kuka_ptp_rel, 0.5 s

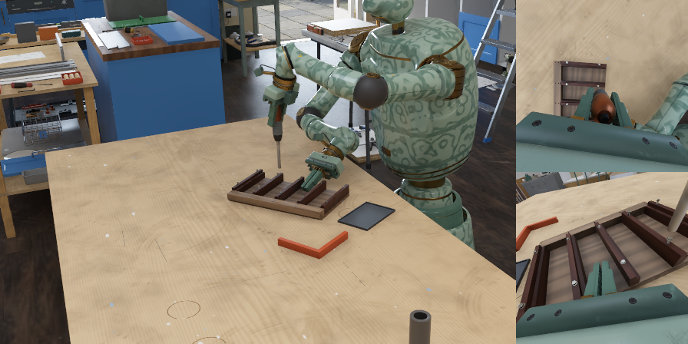R joints 60 6 -88 103 13 -88 -80, 499 125 783, 80 38 -46, 43 -90 -1, 3. L joints 110 25 -81 94 124 -100 41, 556 35 977, 15 -26 -95, -87 -50 0, 30. Torso joints 210. Base. Camera 1199 1855 1598, -28 -88 -38, -94 32 -6

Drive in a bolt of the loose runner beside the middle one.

R: GRIP(6.5)
L: PTP_REL {A1 -0.50, A2 -0.92, A3 -0.10, A4 -1.15, A5 -0.72, A6 0.33, A7 -0.47}
L: GRIP(19.9)
